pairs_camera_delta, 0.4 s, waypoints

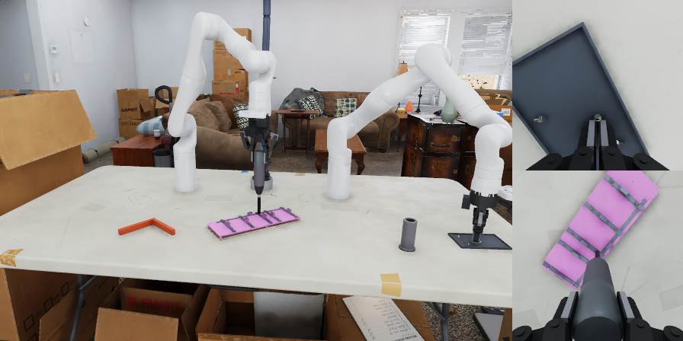R 11 -51 1283, 0 96 28, -92 -11 37, 37. L 680 199 1155, 0 96 28, -51 24 -83, 2. Camera 542, 0 -96 -28

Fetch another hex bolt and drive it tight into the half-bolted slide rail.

R: position x=+0 y=+5 z=+1 rotation rx=+0.0 ry=+0.2 rz=+0.0 grip=-37 | L: position x=-37 y=-43 z=-1 rotation rx=+0.4 ry=+10.3 rz=+6.3 grip=-1
